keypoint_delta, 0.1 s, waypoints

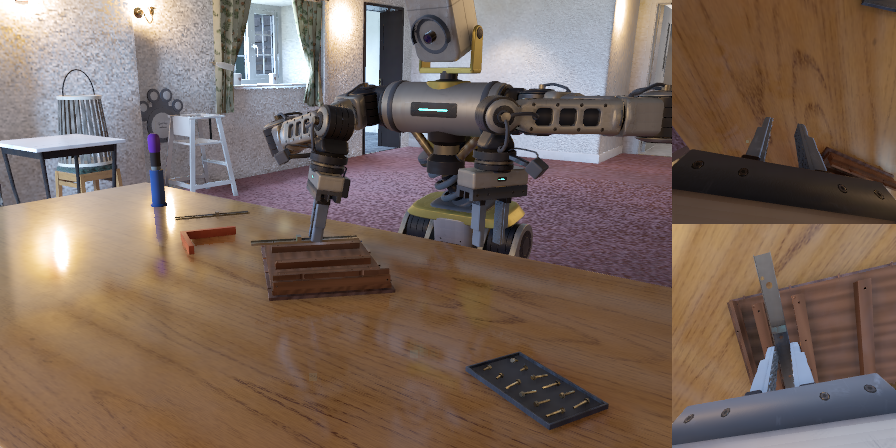R -38 298 1042, -17 98 -3, -19 0 98, 19. L 262 279 948, 0 100 0, -92 0 -38, 32. Base. Camera 1151, 0 26 97, 100 0 0

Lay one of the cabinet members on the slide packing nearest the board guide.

R521509495496500518504500481 L500500500500501500500501501 B500500500
